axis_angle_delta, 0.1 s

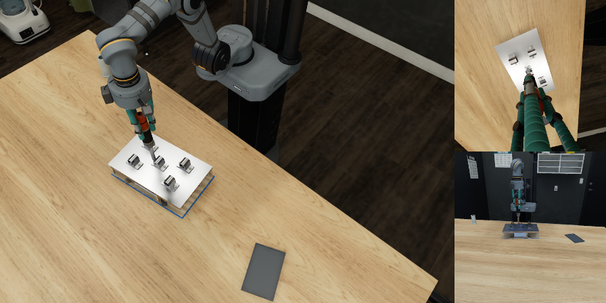R 548 80 250, 0 2 -100, -87 -50 -1, 33. Base. Camera 866 693 1080, -42 -38 -83, -67 74 0

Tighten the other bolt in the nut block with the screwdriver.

position: -0.1 0.1 -0.1; gripper: 0.0
